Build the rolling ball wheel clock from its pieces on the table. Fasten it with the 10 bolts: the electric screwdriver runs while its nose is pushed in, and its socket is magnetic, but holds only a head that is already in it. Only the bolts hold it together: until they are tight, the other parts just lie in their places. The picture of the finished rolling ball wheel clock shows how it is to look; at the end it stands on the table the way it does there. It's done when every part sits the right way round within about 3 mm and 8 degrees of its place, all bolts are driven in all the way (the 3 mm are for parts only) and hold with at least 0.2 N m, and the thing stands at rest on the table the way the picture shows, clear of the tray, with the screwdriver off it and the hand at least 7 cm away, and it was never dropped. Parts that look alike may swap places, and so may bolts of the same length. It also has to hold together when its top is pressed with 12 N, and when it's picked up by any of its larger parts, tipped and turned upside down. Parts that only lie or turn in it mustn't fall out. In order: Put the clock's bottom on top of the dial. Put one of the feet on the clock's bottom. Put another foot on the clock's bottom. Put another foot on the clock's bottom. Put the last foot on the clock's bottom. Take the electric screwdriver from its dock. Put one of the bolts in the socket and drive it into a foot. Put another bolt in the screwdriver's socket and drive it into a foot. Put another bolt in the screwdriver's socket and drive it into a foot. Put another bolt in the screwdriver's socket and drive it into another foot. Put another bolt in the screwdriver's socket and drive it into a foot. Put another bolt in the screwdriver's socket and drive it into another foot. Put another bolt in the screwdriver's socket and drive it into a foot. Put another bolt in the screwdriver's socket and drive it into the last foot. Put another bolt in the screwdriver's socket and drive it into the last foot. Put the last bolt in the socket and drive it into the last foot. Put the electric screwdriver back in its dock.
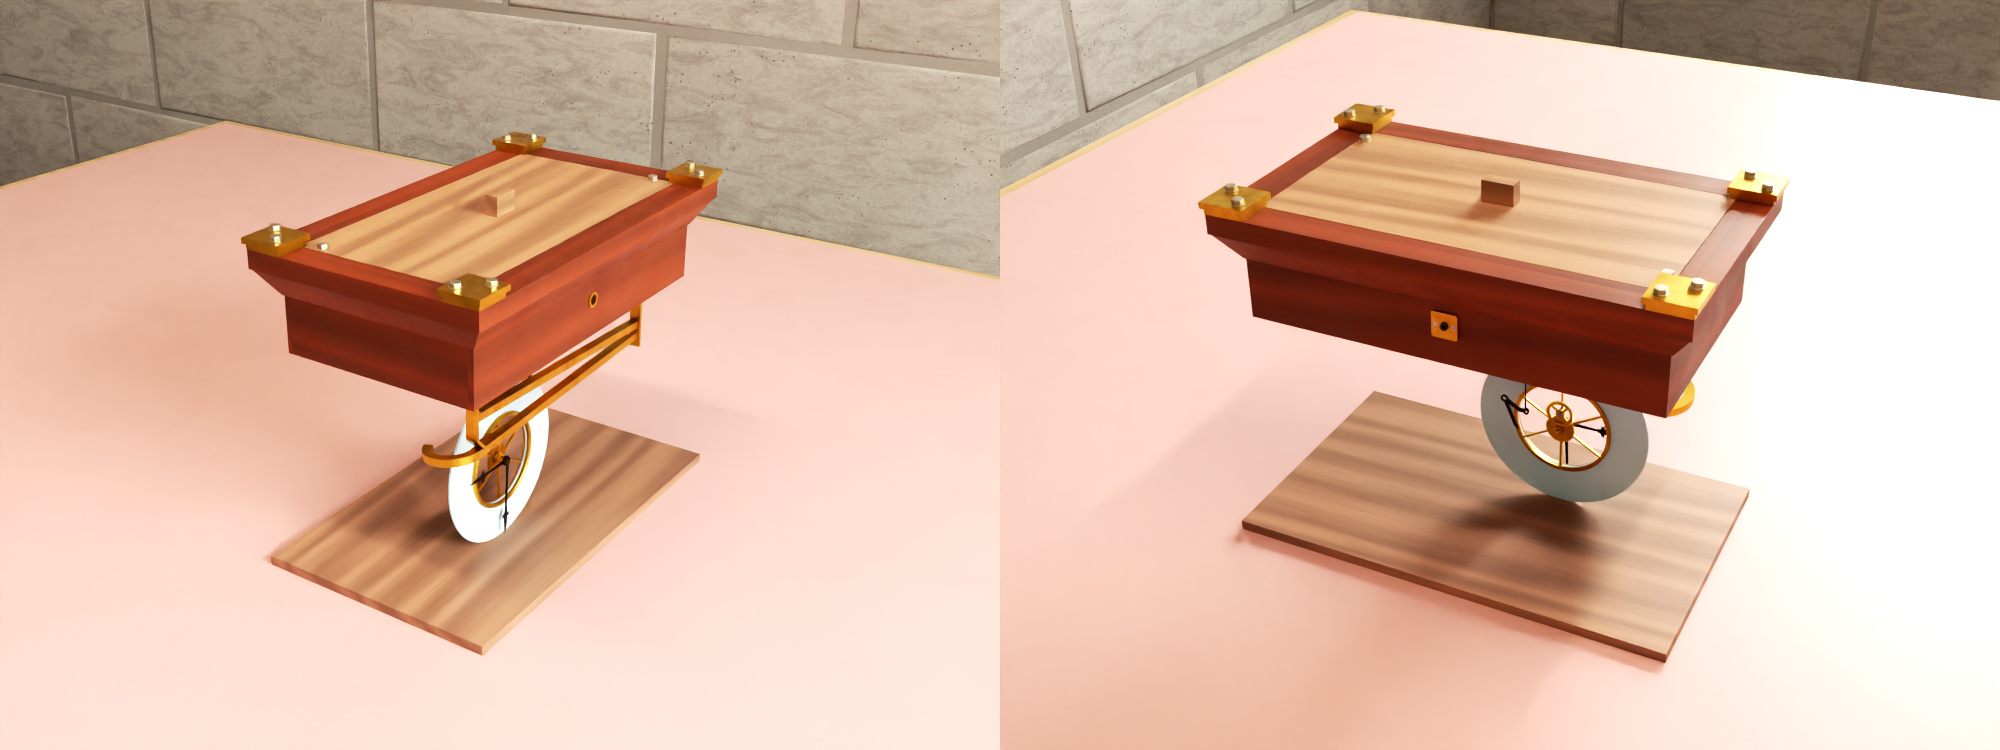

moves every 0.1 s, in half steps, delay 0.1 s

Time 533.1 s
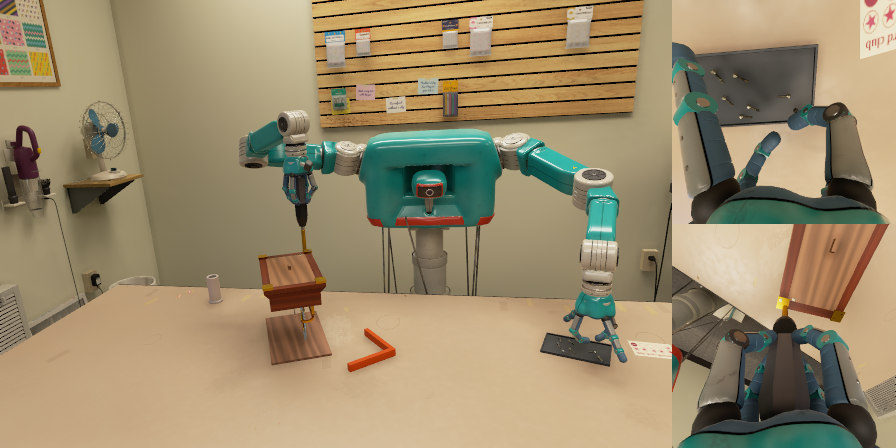C516 R470574580500600500406500535025t500481622i520500622m500519623r482500622e430544636 L640653499501600500599499517013t500513610i596500609m500487610r405500610e667576562

Rt501524486i466497477m506466476r529497481 L510528522500490500500t500501501i501500499r499500499
Rt501524486i467497477m506466476r529497481 L508528517500492500500
Rt501524486i467497477m506466476r529497481 L504524511m500498501
R499504502t501524486i466497477m506466476r529497481 L500518504500498500500
Rt501524486i466497477m506466476r529497481 L501512503
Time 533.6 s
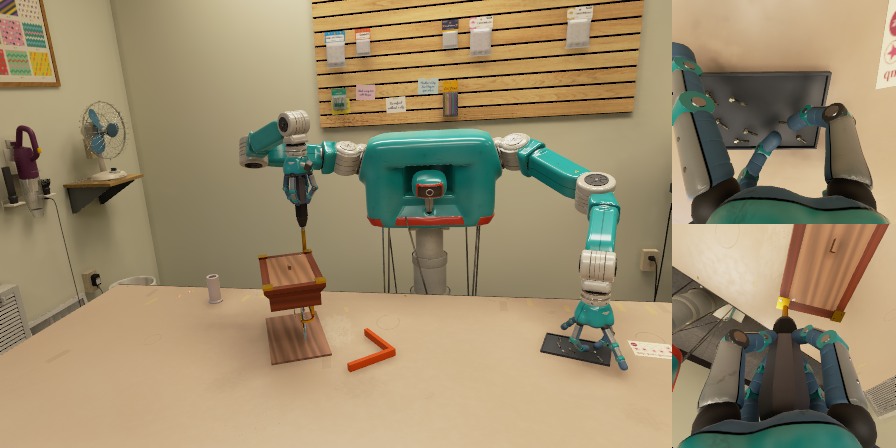C516 R470574580500600500406500535025t500481622i520500622m500519623r482500622e430544636 L642661502501600500597499523015t500514611i597500608m500486611r404500608e669580564

Rt501524486i466497477m506466476r529497481 L502506501
Rt501524486i466497477m506466476r529497481 L500504500
Rt501524486i466497477m506466476r529497481 L499502502
Rt501524486i467497477m506466476r529497481
R500504500t501524486i467497477m506466476r529497481
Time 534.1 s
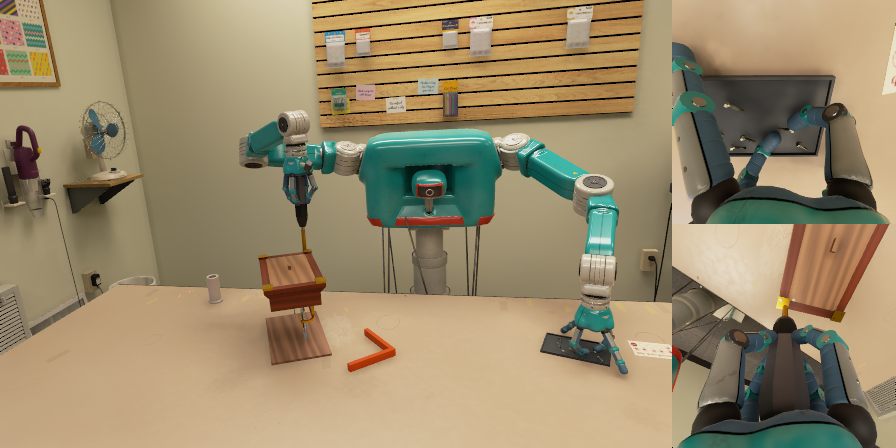C516 R470574580500600500406500535025t500481622i520500622m500519623r482500622e430544636 L642662502501600500597499523014t500514611i597500608m500486611r404500608e668580564

Rt501524486i466497477m506466476r529497481 Lt500496501m500503501
Rt501524486i466497477m506466476r529497481 Lm500504501
R501504503t501524486i466497477m506466476r529497481 Lt500496501
Rt501524486i466497477m506466476r529497481 Lt500496500m500505500
Rt501524486i467497477m506466476r529497481 Lt500495500m500505500
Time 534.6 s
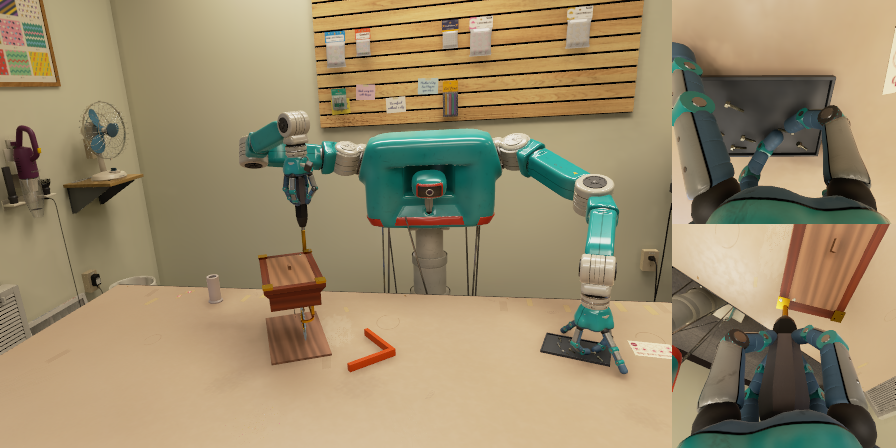C516 R470574580500600500406500535025t500481622i520500622m500519623r482500622e430544636 L642662502501600500597499523005t500509611i597500608m500490611r404500609e669580564

R500504500t501524486i467497477m506466476r529497481
Rt501524486i466497477m506466476r529497481 Lt500496501m500504501
Rt501524486i466497477m506466476r529497481 Lt500501500m500501500
Rt501524486i466497477m506466476r529497481 Lt500499498i498500502m500503497r502500502
R499504502t501524486i466497477m506466476r529497481 Lt500498497i496500504m500505496r504500504
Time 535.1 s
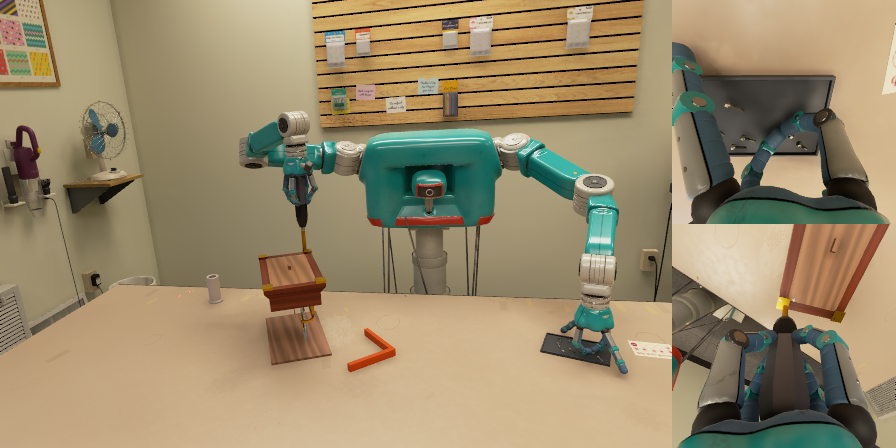C516 R470574580500600500406500535025t500481622i520500622m500519623r482500622e430544636 L642662502501600500597499523000t500506610i596500608m500494610r404500609e669580564

Rt501524486i466497477m506466476r529497481 Lt500497498i495500504r505500504
R501504503t501524486i467497477m506466476r529497481 Li495500504
Rt501524486i468497479m506466476r529497481 Lt500496498i496500503m500505497r504500503
Rt501524486i467497478m506466476r529497481 Li495500504m500506496r505500504
Rt501524486i467497477m506466476r529497481 Lt500495497i495500504m500507495r506500504
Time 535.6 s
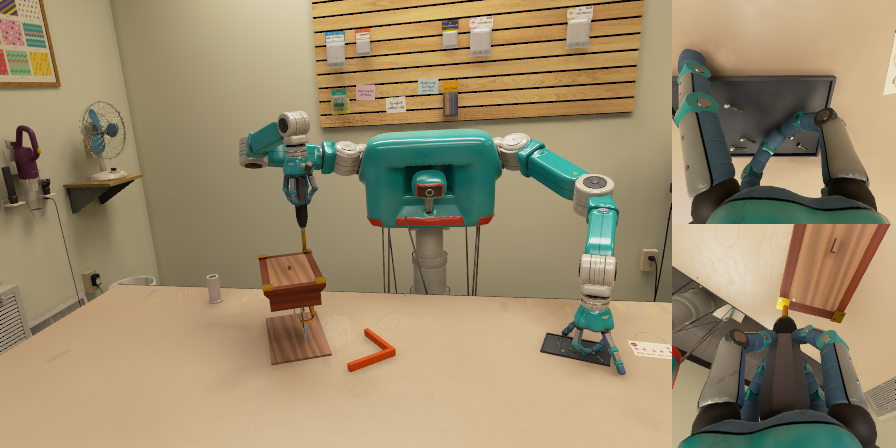C516 R470574580500600500406500535025t500481622i520500622m500519623r482500622e430544636 L642662502501600500597499523000t500505610i591500613m500494610r410500614e668580564

Rt501524486i466497477m506466476r529497481 L500498500t500496498i494500504m500506496
Rt501524486i467497477m506466476r529497481 L499494502t500497498m500505497r506500504
Rt501524486i467497478m506466476r529497481 L499490502t500498499i496500503
Rt501524486i467497478m506466476r529497481 L499484502i496500503m500504498r506500504
Rt501524486i467497477m506466476r529497481 L500478500i497500502m500503498r503500502
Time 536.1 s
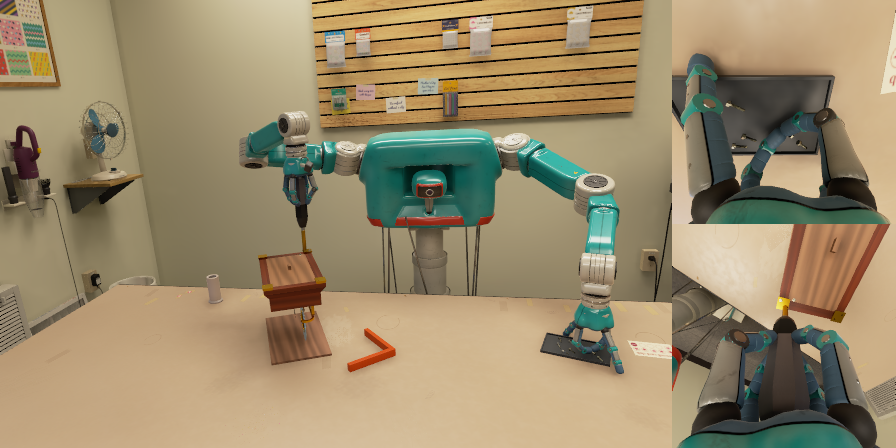C516 R470574580500600500406500535025t500481622i520500622m500519623r482500622e430544636 L642661503501600500597499523000t500505611i586500617m500494611r416500618e669580564

Rt501524486i467497477m506466476r529497481 L500476500i502500499r501500500
Rt501524486i467497477m506466476r529497481 L500478500t500499499i504500497r499500499
Rt501524486i467497478m506466476r529497481 L500486500i503500497r498500498
Rt501524486i467497478m506466476r529497481 Li502500498r497500498
Rt501524486i467497477m506466476r529497481 Lm500502498
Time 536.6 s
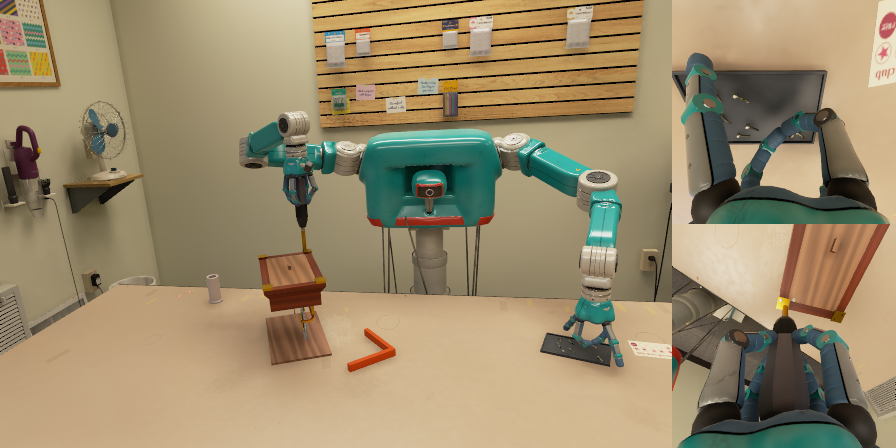C516 R470574580500600500406500535025t500481622i520500622m500519623r482500622e430544636 L642657502501600500597499523000t500505611i587500615m500494611r416500617e671577563

Rt501524486i467497477m506466476r529497481 Li499500500r498500499
Rt501524486i467497477m506466476r529497481 Li499500501r498500499
Rt501524486i467497477m506466476r529497481
Rt501524486i467497478m506466476r529497481 Li501500500r499500499
Rt501524486i467497478m506466476r529497481
